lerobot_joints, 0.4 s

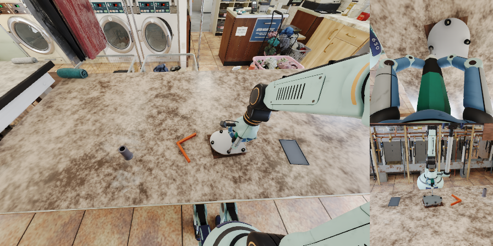R joints 8 -5 126 5 47 24, 327 -34 154, 1 4 -100, 82 -58 -1, 28, tips 0 -23 132, 20 9 132, -19 12 131. Torso joints 155. Base. Camera 57 207 638, 62 -3 -78, -4 -100 0
{"j1.pos": 7.7, "j2.pos": -4.5, "j3.pos": 125.5, "j4.pos": 4.9, "j5.pos": 47.1, "j6.pos": 24.5, "grip.pos": 20, "thumb_x.pos": 0.0, "thumb_y.pos": -22.5, "thumb_z.pos": 131.8, "index_x.pos": 20.1, "index_y.pos": 9.0, "index_z.pos": 132.4, "middle_x.pos": -18.7, "middle_y.pos": 11.6, "middle_z.pos": 131.1, "t1.pos": 154.7, "forward.pos": 0.0, "left.pos": 0.0, "turn_left.pos": 0.0}

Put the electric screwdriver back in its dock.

{"j1.pos": 7.7, "j2.pos": -6.3, "j3.pos": 123.7, "j4.pos": 4.7, "j5.pos": 50.9, "j6.pos": 25.0, "grip.pos": 10, "thumb_x.pos": 0.0, "thumb_y.pos": -4.6, "thumb_z.pos": 119.6, "index_x.pos": -7.0, "index_y.pos": -4.7, "index_z.pos": 110.1, "middle_x.pos": 4.0, "middle_y.pos": -2.2, "middle_z.pos": 112.1, "t1.pos": 154.9, "forward.pos": 0.0, "left.pos": -0.2, "turn_left.pos": 0.0}
